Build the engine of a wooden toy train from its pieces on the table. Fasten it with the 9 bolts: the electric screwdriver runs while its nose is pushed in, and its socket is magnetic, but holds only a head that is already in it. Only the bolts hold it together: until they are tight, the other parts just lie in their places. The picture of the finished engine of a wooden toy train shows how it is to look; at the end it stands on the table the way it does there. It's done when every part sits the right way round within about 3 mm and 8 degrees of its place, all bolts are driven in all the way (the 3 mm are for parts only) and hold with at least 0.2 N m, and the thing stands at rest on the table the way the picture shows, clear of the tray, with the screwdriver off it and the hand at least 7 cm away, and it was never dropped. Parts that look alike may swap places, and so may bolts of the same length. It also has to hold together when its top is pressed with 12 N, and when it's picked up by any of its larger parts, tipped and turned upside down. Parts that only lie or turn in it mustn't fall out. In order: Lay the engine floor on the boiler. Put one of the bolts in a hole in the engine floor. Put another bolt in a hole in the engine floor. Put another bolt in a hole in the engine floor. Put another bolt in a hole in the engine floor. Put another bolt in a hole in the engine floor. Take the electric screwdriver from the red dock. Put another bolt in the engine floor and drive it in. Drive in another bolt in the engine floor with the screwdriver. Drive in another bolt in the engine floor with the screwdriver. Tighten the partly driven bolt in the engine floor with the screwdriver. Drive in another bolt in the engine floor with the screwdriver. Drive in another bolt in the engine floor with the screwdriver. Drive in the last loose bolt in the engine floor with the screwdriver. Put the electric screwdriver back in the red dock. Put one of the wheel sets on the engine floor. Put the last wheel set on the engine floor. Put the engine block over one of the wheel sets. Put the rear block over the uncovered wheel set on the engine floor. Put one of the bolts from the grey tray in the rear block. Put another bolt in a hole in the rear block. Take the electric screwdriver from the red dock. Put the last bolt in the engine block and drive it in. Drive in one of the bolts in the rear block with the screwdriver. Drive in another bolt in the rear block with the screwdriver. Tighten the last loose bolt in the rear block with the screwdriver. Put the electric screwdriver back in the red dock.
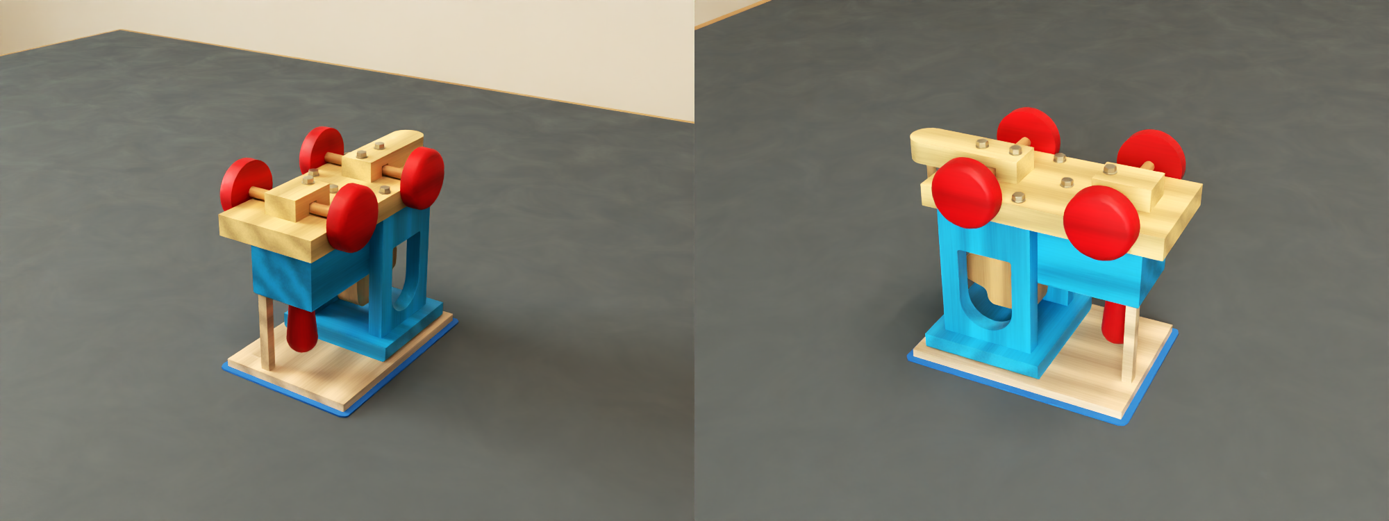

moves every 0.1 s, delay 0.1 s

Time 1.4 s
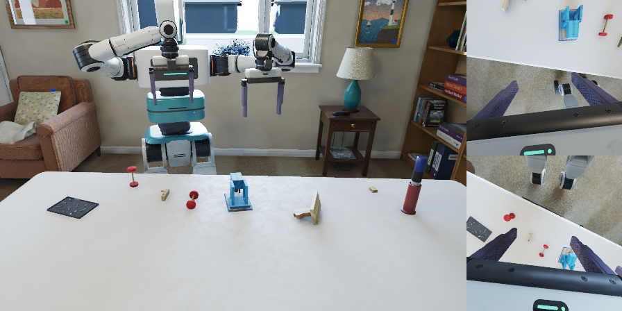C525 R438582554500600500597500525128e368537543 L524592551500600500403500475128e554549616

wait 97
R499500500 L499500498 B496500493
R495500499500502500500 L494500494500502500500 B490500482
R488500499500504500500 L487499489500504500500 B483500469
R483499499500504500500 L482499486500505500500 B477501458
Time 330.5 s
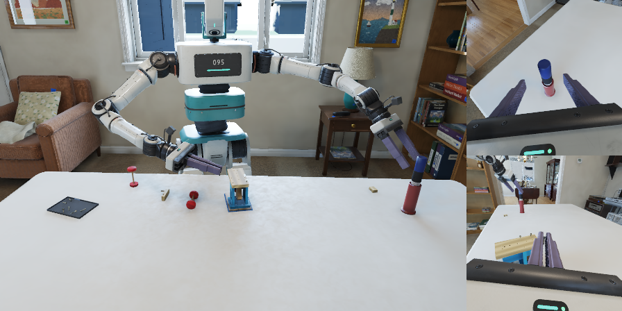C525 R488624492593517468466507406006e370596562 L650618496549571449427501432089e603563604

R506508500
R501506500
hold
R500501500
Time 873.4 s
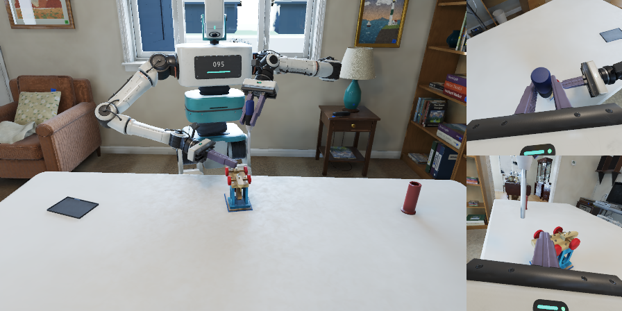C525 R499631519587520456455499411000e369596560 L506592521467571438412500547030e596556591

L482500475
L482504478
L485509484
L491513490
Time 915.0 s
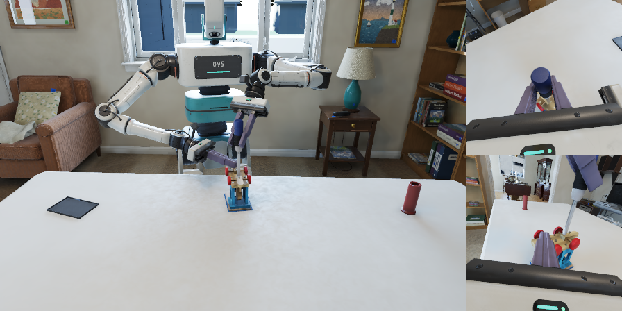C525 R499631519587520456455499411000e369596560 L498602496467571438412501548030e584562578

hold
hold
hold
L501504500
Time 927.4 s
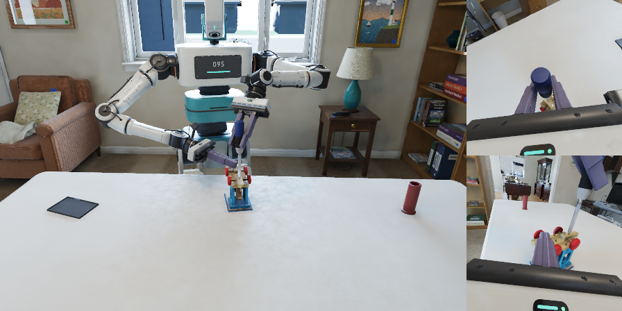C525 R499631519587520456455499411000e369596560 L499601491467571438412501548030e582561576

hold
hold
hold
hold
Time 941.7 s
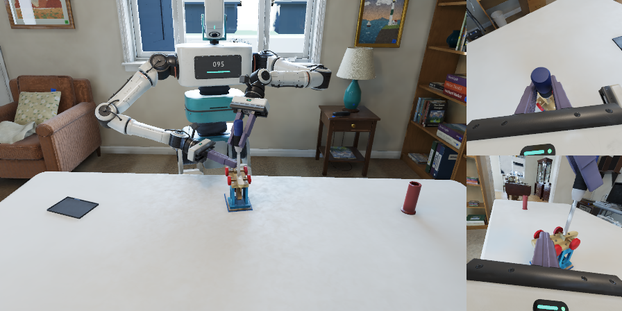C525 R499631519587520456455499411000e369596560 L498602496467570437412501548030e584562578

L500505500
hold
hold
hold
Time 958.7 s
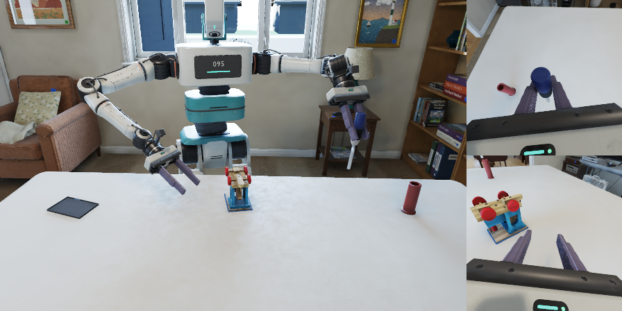C525 R460640492572548449440506420061e356571559 L604594489521577440405501468030e603554602

L551498497498489499500
L552498497498488498500
L552497496498488498500
L551496495497489498500
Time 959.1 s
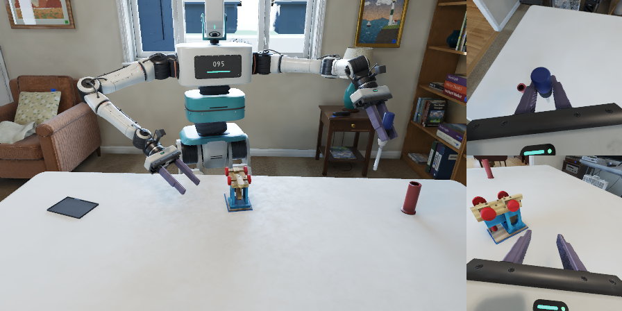C525 R460640492572548449440506420061e356571559 L625593488531575442411501454030e602554601

L551496496497489498500
L548497498497489498500
L541501498497490499500
L532506498498493499500
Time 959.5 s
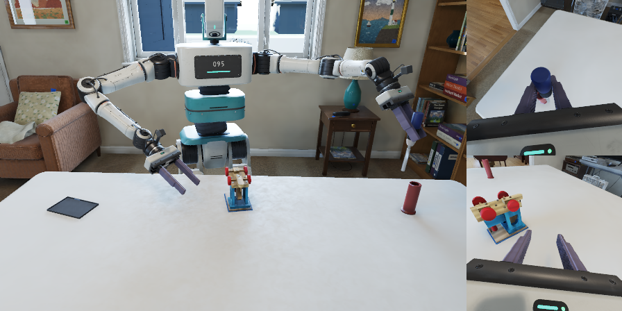C525 R460640492572548449440506420061e356571559 L649592486543572446421501438030e598554593

L519512498499496498500
L508515498499498498500
L502513499
L499508500
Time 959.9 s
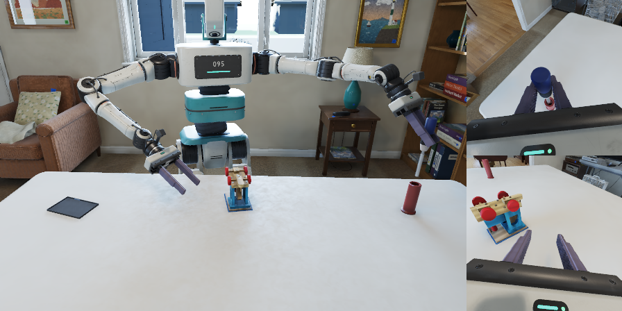C525 R460640492572548449440506420061e356571559 L657597486547571447425501434030e596556590

hold
hold
L500499500
hold
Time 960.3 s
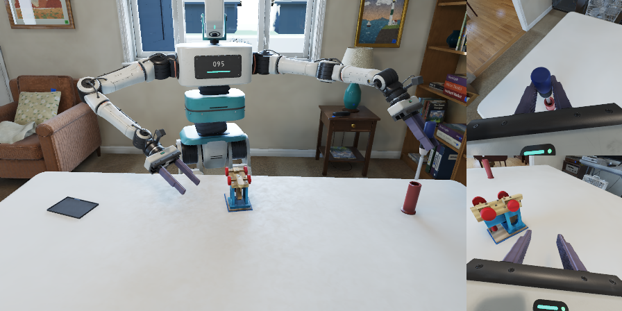C525 R460640492572548449440506420061e356571559 L657600486547571447425501434030e596557590

hold
hold
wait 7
L500501500
L499504500
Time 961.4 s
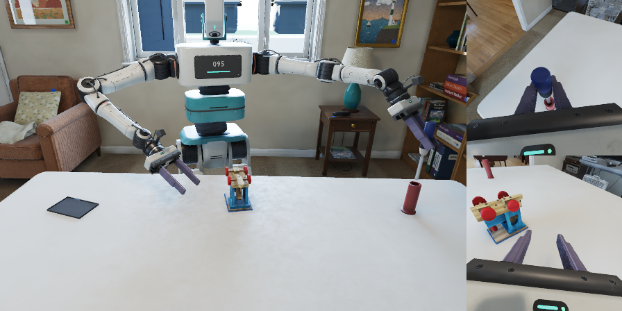C525 R460640492572548449440506420061e356571559 L657600486547571447425501434030e596557590

L499509500
L500513501
L500518501
L500522500
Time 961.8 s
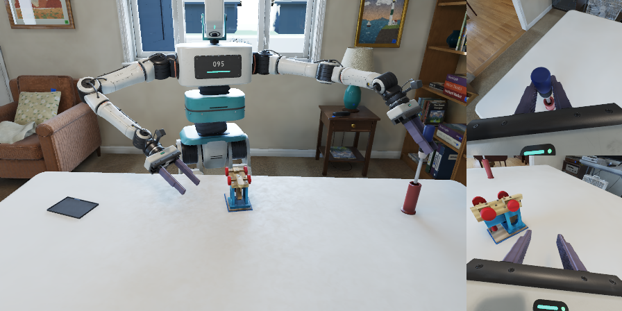C525 R460640492572548449440506420061e356571559 L657605486547570447425501434030e596559590

L500526500
L500528500
L500528500
L500527501
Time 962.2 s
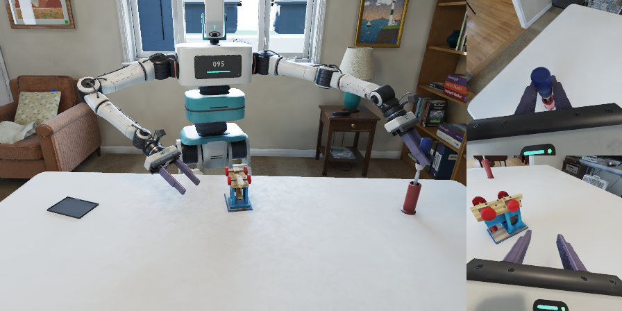C525 R460640492572548449440506420061e356571559 L657617485547571447425501434030e594565589

L500523501
L500518500
L499513500
L499509500
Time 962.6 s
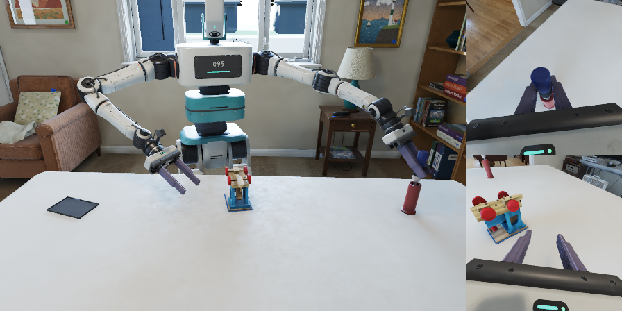C525 R460640492572548449440506420061e356571559 L657626486547571447425501434030e592568588

L500507500
L500506499
L500504500
L499502500
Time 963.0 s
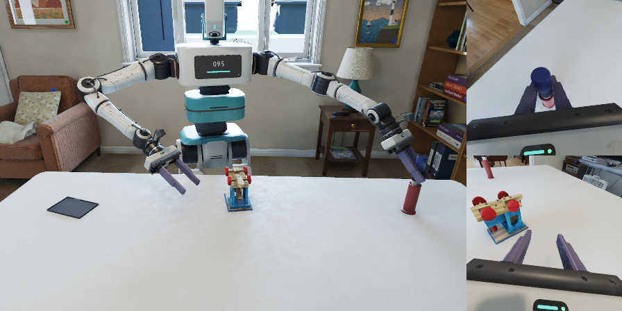C525 R460640492572548449440506420061e356571559 L657630485547571447425501434030e591570587

L499501500
L499501500500500501500
hold
hold
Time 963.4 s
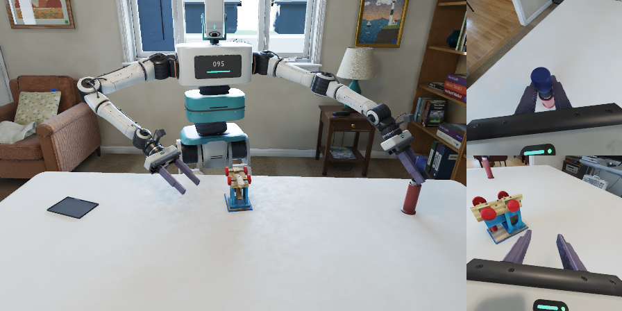C525 R460640492572548449440506420061e356571559 L657630486547571447425501434030e591570587

L499501500500500500522
hold
hold
hold
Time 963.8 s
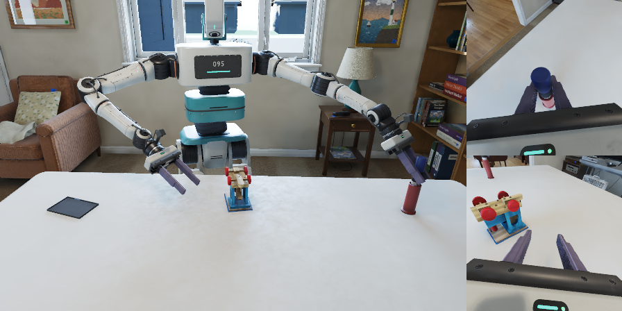C525 R460640492572548449440506420061e356571559 L657630486547570447425501434030e591570587

hold
hold
hold
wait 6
L498498501
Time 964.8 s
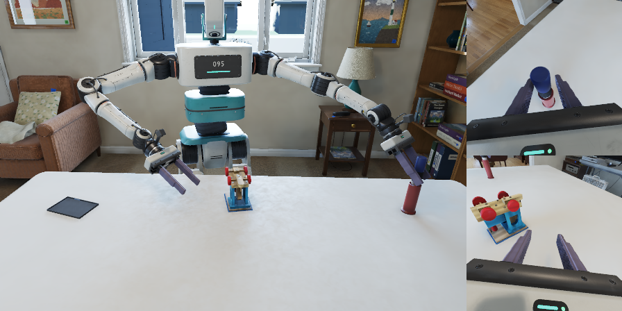C525 R460640492572548449440506420061e356571559 L657630485547571447425501434052e591570587

L496494504
L493488509
L489482514
L485477518
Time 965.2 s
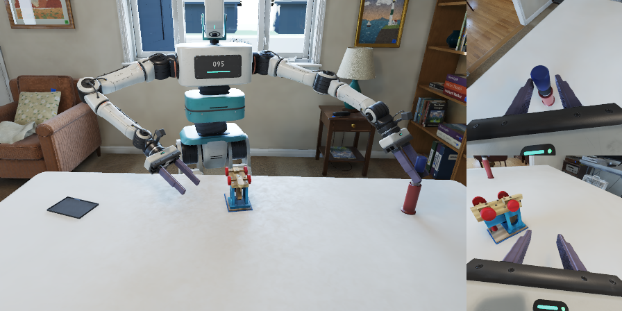C525 R460640492572548449440506420061e356571559 L655628487547570447425501434052e595568592

L484475520
L487480516
L490486510
L494494505
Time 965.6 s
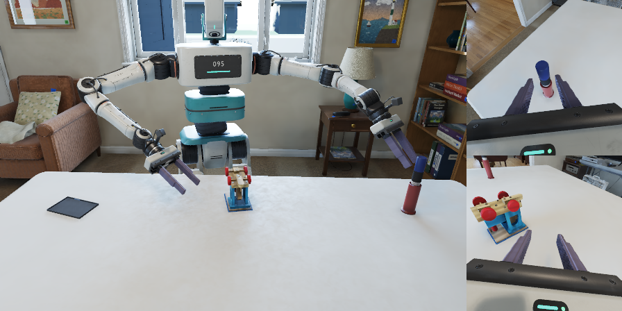C525 R460640492572548449440506420061e356571559 L648617496547570447425501434052e604563606

hold
hold
hold
hold
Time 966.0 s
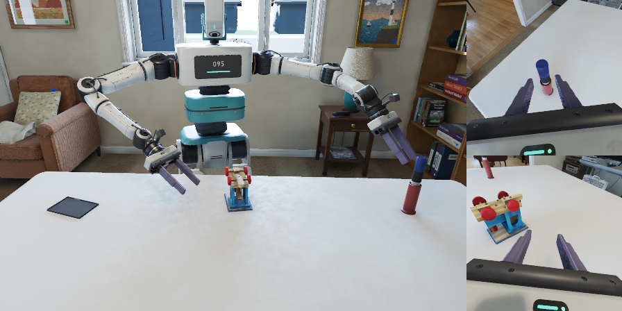C525 R460640492572548449440506420061e356571559 L647616496547570447425501434052e604563606

hold
hold
hold
hold
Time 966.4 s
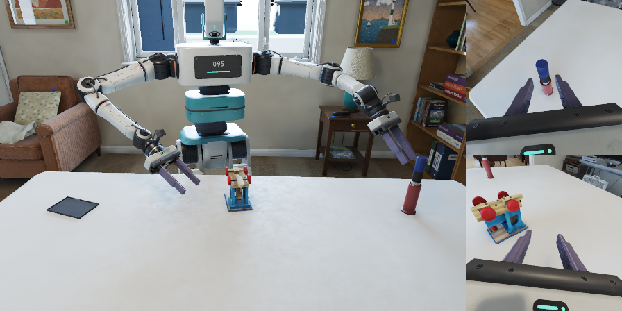C525 R460640492572548449440506420061e356571559 L647616496547571447425501434052e604563606

hold
hold
hold
hold
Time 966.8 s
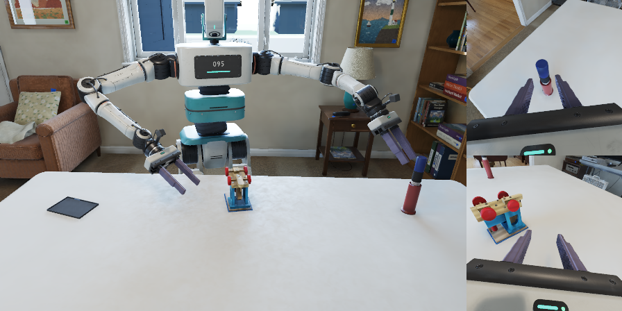C525 R460640492572548449440506420061e356571559 L647616496547571447425501434052e604563606

done
